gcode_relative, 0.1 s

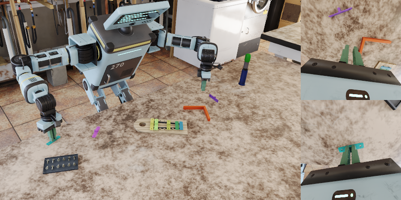R 353 -588 17, 0 0 -100, 33 -94 0, 7. L 550 268 112, 0 0 -100, 75 -66 0, 14. Base. Camera 1480 -896 915, -66 54 -53, 62 78 3

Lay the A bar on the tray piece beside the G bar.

T1 G91 G1 X0.5 Y0.9 Z4.0 A0.0 B0.0 C0.0 S0.0
